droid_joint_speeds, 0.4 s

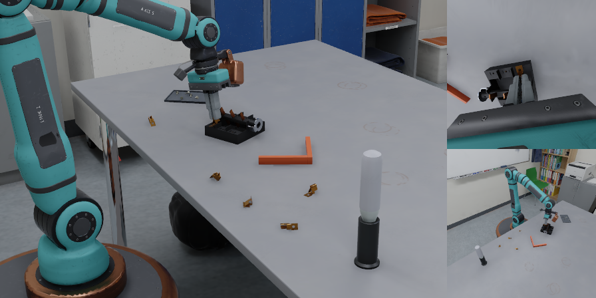R joints 23 -13 128 -12 63 -8, 444 -211 57, -3 -18 -98, 18 97 -18, 4. Base. Camera -1161 -1178 764, 79 47 -40, 49 -87 -3

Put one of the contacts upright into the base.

[0.00, 0.01, 0.01, 0.00, -0.02, 0.00, 0.95, 0.000, 0.000, 0.000]
